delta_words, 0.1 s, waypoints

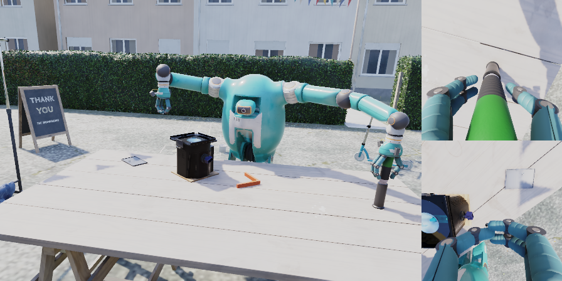R -253 289 1616, 0 100 0, -70 0 71, 0, tips 0 -4 128, 12 3 129, -12 4 130. L 747 439 1153, -3 100 3, 100 3 3, 48, tips 0 33 145, 12 -32 146, -12 -32 146. Base. Camera 587, 1 26 97, 100 -3 0

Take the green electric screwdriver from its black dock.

R up 1 tipaway 0t500502498i500499499m500498499 L right 0 close 26t500482496i500514497m500514497 B500500500
